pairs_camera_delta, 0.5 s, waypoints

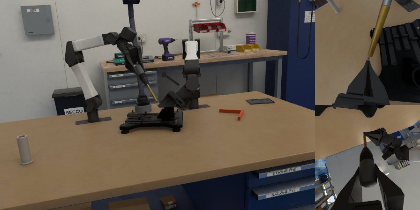R -85 -162 1424, 51 64 -58, 86 -38 34, 37. L 13 1 1374, -69 72 10, 26 12 96, 1. Camera 1251, -6 -96 -26

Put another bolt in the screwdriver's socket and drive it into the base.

R: position x=+0 y=+0 z=+0 grip=-10 | L: position x=+1 y=-3 z=+1 rotation rx=+0.1 ry=+0.1 rz=-0.3 grip=-1
